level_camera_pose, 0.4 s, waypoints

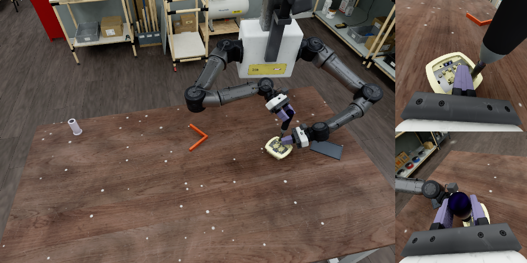R 399 838 826, 59 43 -68, -76 0 -65, 37. L 411 995 800, -94 35 -5, -5 0 100, 0. Base. Camera 1824, -2 75 66, 100 2 0
R600710457559543432424500435037 L603749450406535495495500600000 B500500500

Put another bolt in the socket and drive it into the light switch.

R600711457559543432424500435027 L603750450406534495495500600000
